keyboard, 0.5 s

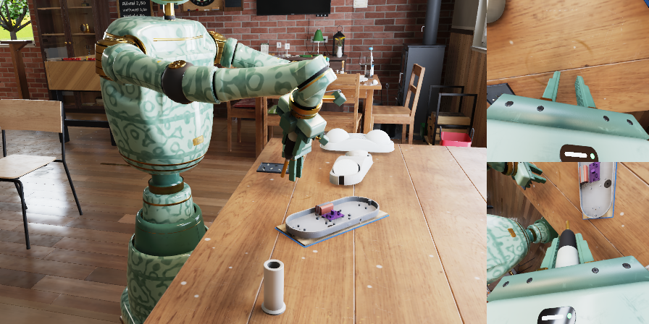R 109 279 941, -12 82 55, 55 52 -66, 30. L 161 482 1273, -4 100 2, -59 -1 -81, 30. Base. Camera 542, -1 32 95, 100 2 0

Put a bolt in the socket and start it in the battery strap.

R> x30 B -2 -12 3.8
